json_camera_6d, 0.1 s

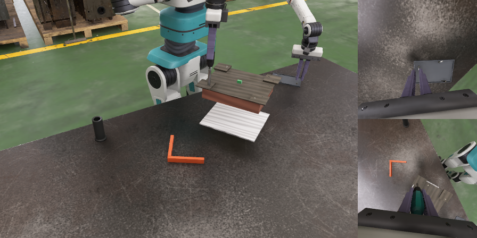R 113 -234 1123, -3 80 60, 15 -59 79, 27. L 604 -209 1569, 3 73 68, -95 -18 24, 12. Base. Camera 802, 0 -81 -59
{"right": {"position": [0.113, -0.234, 1.123], "rotation": [-0.988, -0.111, 0.106, 0.152, -0.588, 0.795], "gripper": 0.027}, "left": {"position": [0.604, -0.209, 1.569], "rotation": [-0.296, 0.660, -0.690, -0.955, -0.179, 0.238], "gripper": 0.012}, "base": [0.000, 0.000, 0.000]}

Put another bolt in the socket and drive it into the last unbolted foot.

{"right": {"position": [0.113, -0.231, 1.125], "rotation": [-0.988, -0.112, 0.107, 0.153, -0.588, 0.795], "gripper": 0.000}, "left": {"position": [0.601, -0.218, 1.577], "rotation": [-0.275, 0.779, -0.563, -0.958, -0.172, 0.230], "gripper": 0.013}, "base": [0.000, 0.000, 0.000]}
